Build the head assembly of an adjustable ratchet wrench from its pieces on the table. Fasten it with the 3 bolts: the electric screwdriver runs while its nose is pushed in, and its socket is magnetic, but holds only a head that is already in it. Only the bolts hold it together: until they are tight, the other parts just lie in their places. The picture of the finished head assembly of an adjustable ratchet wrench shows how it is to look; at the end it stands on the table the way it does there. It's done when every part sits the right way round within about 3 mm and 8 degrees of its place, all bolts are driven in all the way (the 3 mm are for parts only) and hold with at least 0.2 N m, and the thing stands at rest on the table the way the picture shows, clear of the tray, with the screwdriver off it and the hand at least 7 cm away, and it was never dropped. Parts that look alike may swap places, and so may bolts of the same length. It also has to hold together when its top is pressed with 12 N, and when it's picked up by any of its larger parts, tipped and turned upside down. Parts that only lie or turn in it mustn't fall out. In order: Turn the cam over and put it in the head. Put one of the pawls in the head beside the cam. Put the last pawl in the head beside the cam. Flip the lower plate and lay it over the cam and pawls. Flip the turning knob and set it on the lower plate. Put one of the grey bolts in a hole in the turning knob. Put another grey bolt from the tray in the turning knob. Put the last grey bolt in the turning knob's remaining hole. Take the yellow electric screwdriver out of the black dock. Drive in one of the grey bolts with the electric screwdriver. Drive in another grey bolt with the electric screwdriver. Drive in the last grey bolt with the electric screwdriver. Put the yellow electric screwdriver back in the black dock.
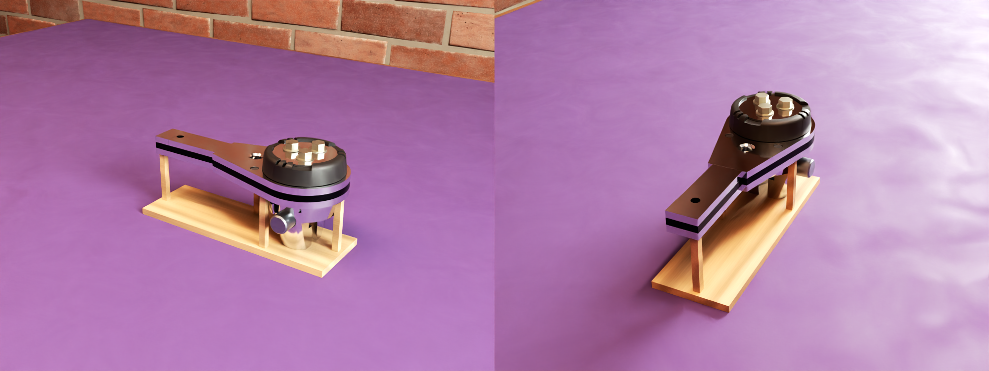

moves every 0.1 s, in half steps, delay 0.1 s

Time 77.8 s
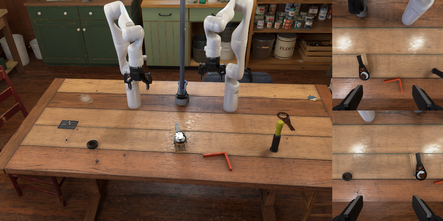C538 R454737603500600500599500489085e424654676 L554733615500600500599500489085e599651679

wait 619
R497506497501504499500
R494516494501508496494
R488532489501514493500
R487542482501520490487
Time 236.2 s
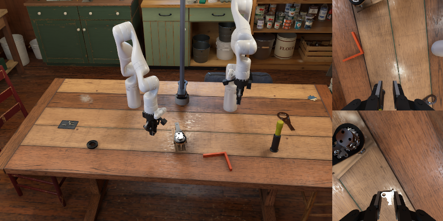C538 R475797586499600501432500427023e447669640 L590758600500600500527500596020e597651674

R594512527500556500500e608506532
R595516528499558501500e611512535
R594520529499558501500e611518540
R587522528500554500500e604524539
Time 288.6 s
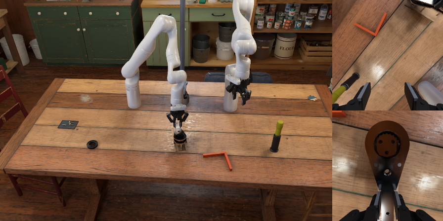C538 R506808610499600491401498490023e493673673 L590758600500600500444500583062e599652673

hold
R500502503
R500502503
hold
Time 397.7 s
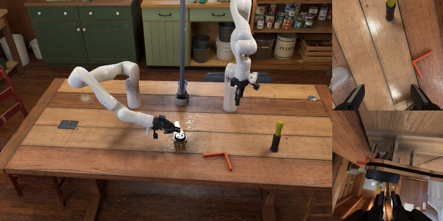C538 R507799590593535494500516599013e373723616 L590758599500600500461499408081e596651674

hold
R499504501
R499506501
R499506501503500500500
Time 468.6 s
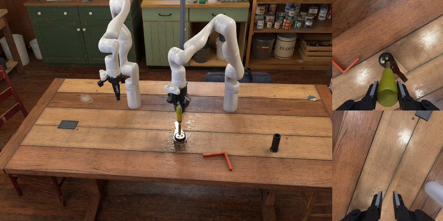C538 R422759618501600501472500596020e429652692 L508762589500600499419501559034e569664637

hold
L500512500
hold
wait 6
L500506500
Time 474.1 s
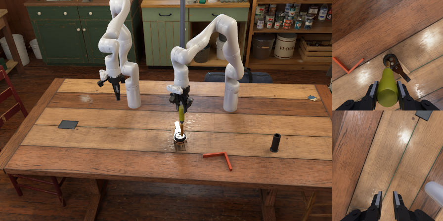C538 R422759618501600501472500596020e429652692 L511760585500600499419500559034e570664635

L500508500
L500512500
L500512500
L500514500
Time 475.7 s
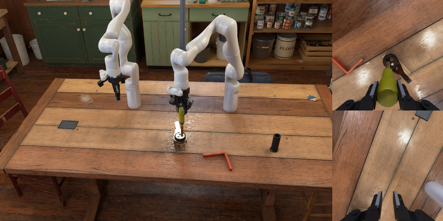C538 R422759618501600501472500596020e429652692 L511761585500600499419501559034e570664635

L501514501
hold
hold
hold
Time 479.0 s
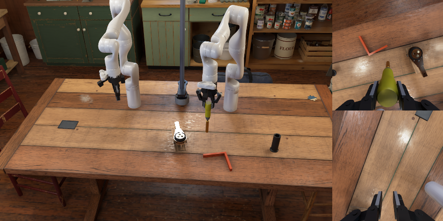C538 R422759618501600501472500596020e429652692 L553752582500600500404500529034e588655649

L599494490500478500500
L602494490500476500500
L602494490500476500500
L599496490501478499500
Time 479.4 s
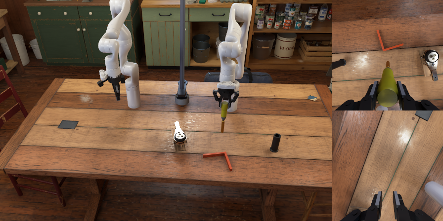C538 R422759618501600501472500596020e429652692 L572751580500600499401500514034e594654654

L599496490499476499500
L595496491499476499500
L595494491500478500500
L596494493501480499500
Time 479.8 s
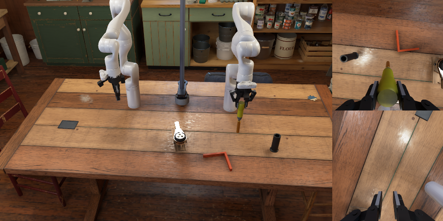C538 R422759618501600501472500596020e430652692 L593750578500600499400500497034e597654655

L602494492501478499500
L600494491500478500500
L602496490500476500500
L600496491499476499500
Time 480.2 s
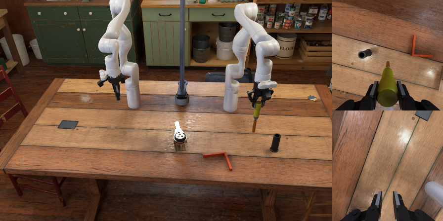C538 R422759618501600501472500596020e430652692 L615749576500600500402500480034e600654652

L602496490499476499500
L593498490499480499500
L582500493500482500500
L564504495500486500500
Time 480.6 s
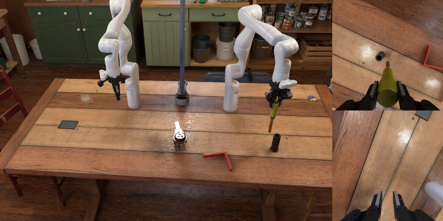C538 R422759618501600501472500596020e430652692 L635749574500600500406500465034e605656646

L549508495499488499500
L531510497500492497500
L516508498
L504504499
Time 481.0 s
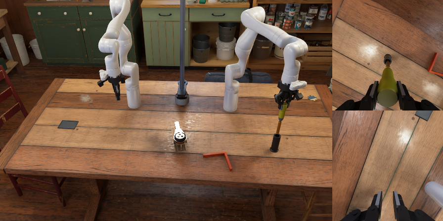C538 R422759618501600501472500596020e430652692 L642751574501600499409501460034e607657643

hold
L500500500
hold
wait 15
L500504500
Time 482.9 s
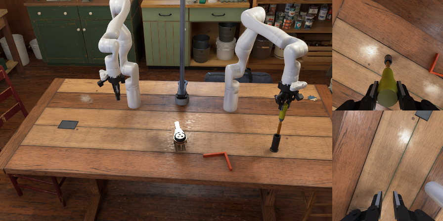C538 R422759618501600501472500596020e429652692 L642751573501600499409501460034e607658643

L500510500
L500522500
L501534501
L501546501
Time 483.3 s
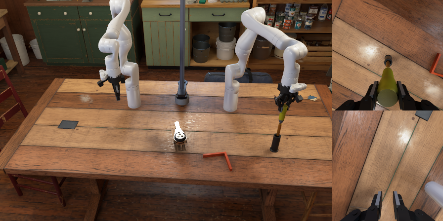C538 R422759618501600501472500596020e429652692 L642756574501600500409501460034e607658642

L501556501
L500560500
L500560500
L500554500499500501500
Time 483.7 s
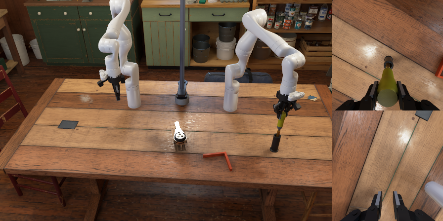C538 R422759618501600501472500596020e429652692 L643769574501600500409501460034e608659639

L500548500
L500540500
L499530499
L500522500
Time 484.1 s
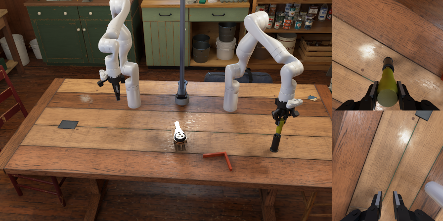C538 R422759618501600501472500596020e429652692 L643778573501600499409500460034e610661635

L499518501
L500510500
L500506500500500500520
hold
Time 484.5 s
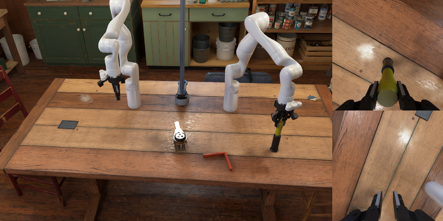C538 R422759618501600501472500596020e429652692 L642781574500600499409500460034e610661634

hold
hold
L500500500
hold
hold
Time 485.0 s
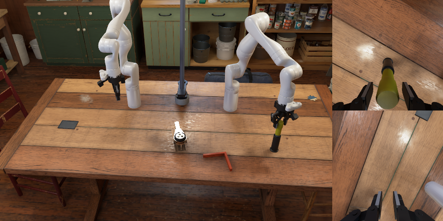C538 R422759618501600501472500596020e429652692 L642782574500600499409500460055e610662634

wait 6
L500498500
L500494500
L500486500
L500474500
L500462500
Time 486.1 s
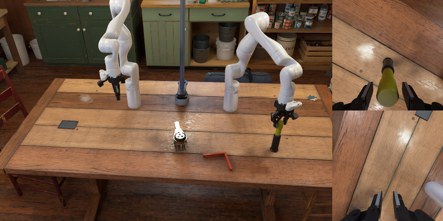C538 R422759618501600501472500596020e429652692 L642779574500600499409500460055e610661635

L500446500
L501436501
L501438499
L500454500
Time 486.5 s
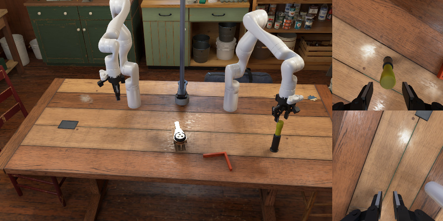C538 R422759618501600501472500596020e429652692 L643767574501600499409500460054e608659640

L499472499
L500486500
L499494499
hold
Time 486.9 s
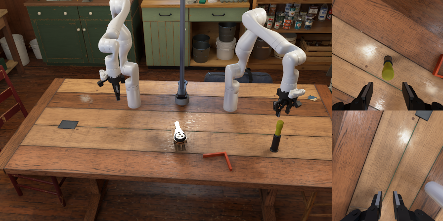C538 R422759618501600501472500596020e429652692 L643762574501600499408500460054e608658641

hold
hold
hold
hold
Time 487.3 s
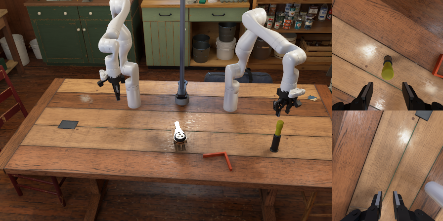C538 R422759618501600501472500596020e429652692 L642762574500600499408500460054e608658641

hold
hold
hold
hold
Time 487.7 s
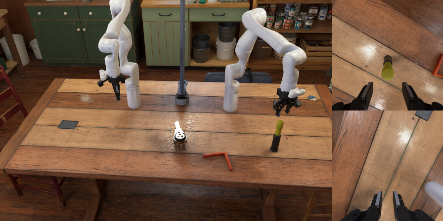C538 R422759618501600501472500596020e429652692 L642762574500600499408500460054e608658641

done
